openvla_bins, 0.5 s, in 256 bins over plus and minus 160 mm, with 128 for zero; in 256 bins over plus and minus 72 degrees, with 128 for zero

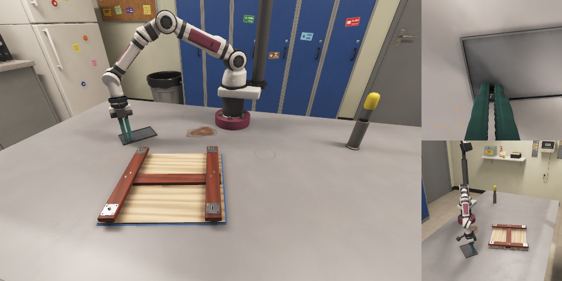R -350 -11 831, 7 91 40, 93 -21 31, 6. Camera 434, -2 -85 -52

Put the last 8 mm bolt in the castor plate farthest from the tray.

131 120 119 129 126 129 1
